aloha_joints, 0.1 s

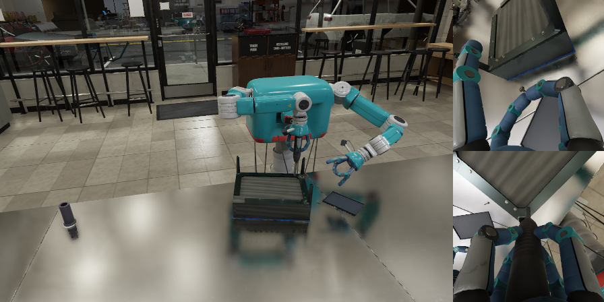R joints 96 43 -70 108 101 -91 -78, 394 -82 219, -1 1 -100, -96 28 1, 25, tips 0 -19 122, 18 0 122, 0 20 122, -19 0 122. L joints 54 46 -51 96 -71 50 -135, 481 59 132, 2 -85 -53, -99 -7 8, 0, tips 0 5 111, 76 0 122, 0 -5 111, -76 0 122. Torso joints 386. Base. Camera 1484 -544 793, -89 12 -45, 15 99 -3
[0.934, 0.809, -0.883, 1.676, -1.245, 0.876, -2.352, 0.00, 0.000, 0.005, 0.111, 0.076, 0.000, 0.122, 0.000, -0.005, 0.111, -0.076, 0.000, 0.122, 1.667, 0.742, -1.229, 1.880, 1.771, -1.596, -1.362, 0.20, 0.000, -0.019, 0.122, 0.018, 0.000, 0.122, 0.000, 0.020, 0.122, -0.019, 0.000, 0.122, 0.386, 0.000, 0.000, 0.000]

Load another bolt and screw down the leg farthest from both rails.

[0.916, 0.796, -0.854, 1.662, -1.219, 0.901, -2.473, 0.00, 0.000, 0.001, 0.108, 0.075, 0.000, 0.122, 0.000, 0.002, 0.105, -0.076, 0.000, 0.121, 1.656, 0.741, -1.239, 1.882, 1.762, -1.589, -1.362, 0.08, 0.000, 0.006, 0.106, -0.015, -0.003, 0.098, -0.001, -0.015, 0.097, 0.016, -0.003, 0.096, 0.385, 0.000, 0.000, 0.000]
